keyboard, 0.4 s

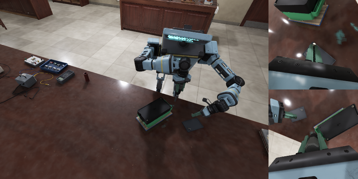R 340 713 691, 5 98 -19, -97 0 -24, 29. L 480 907 604, -68 73 10, 60 47 65, 4. Base. Camera 1009, 1 72 70, 100 -1 0

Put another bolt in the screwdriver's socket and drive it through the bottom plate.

R> d55 r17 s36 e6 x10 L> d2 r21 w7 i19 q12 j16 x4
